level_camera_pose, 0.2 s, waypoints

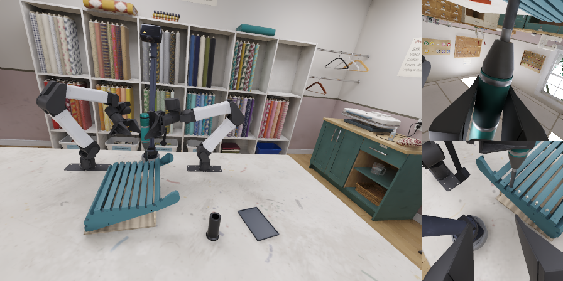R -350 360 907, 68 62 -39, -42 -10 -90, 62. L -265 330 789, -62 11 -78, 78 0 -62, 37. Camera 556, 4 37 93, 99 -11 0
R412590477568562461458490410062 L434582447438511422578500438037

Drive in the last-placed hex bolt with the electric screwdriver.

L434582447438511422578500438027
